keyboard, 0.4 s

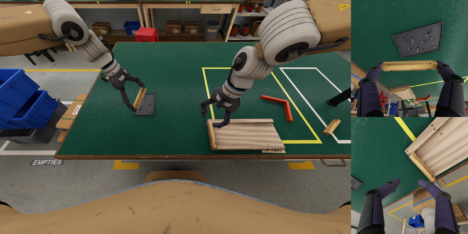R 136 395 241, -19 98 -6, 70 9 -71, 39, tips 0 -28 146, 0 27 147. L -170 402 366, 35 94 0, 18 -7 98, 113, tips 0 65 147, 0 -65 147. Base. Head 0 57. Camera 503, 0 84 54, 100 0 0

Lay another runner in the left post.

R> a18 r16 w15 k7 e25 j5 z3 thumb 0 -1 0 L> d86 r25 s23 k2 q5 l12 x15
